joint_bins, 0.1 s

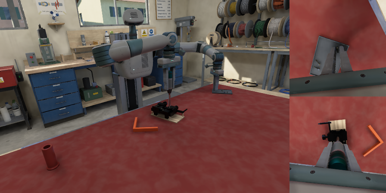R joints 96 28 -83 105 -82 98 -102, 563 -90 192, -1 0 -100, 0 -100 0, 34. L joints 77 81 -88 113 -96 81 -86, 471 506 19, 0 0 -100, -88 48 0, 12. Torso joints 604. Base. Camera 1245 -705 481, -79 51 -35, 57 82 -7

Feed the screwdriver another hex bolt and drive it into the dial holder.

128 128 128 128 128 128 128 0 128 128 128 126 128 128 127 47 128 128 128 128
